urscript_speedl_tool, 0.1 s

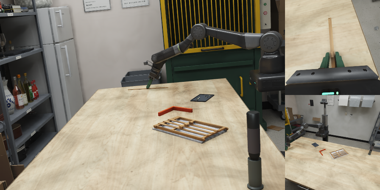R -15 532 2453, -48 87 11, 22 0 97, 19. Base. Camera 1312, -3 24 97, 99 11 0

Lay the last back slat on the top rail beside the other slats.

speedl(in_tool([0.000, 0.000, 0.000, 0.00, 0.00, 0.00]), a=5)
rq_move(217)
set_base([0.000, 0.000, 0.00])
